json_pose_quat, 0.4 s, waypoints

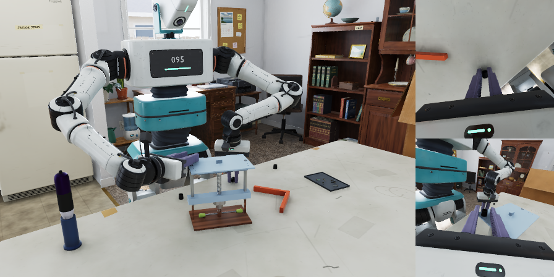R 407 -71 204, -56 81 -14, 82 57 0, 30. L 253 173 16, -16 12 -98, -60 -80 0, 16. Base. Camera 1258 -416 542, -86 41 -29, 44 90 -2
{"right": {"position": [0.407, -0.071, 0.204], "rotation": [0.580, -0.351, -0.669, -0.304], "gripper": 0.030}, "left": {"position": [0.253, 0.173, 0.016], "rotation": [0.032, -0.944, 0.314, 0.095], "gripper": 0.016}, "base": [0.000, 0.000, 0.000]}

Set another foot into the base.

{"right": {"position": [0.415, -0.093, 0.240], "rotation": [0.512, -0.377, -0.723, -0.269]}, "left": {"position": [0.266, 0.167, 0.072], "rotation": [0.004, -0.945, 0.323, 0.051], "gripper": 0.000}}
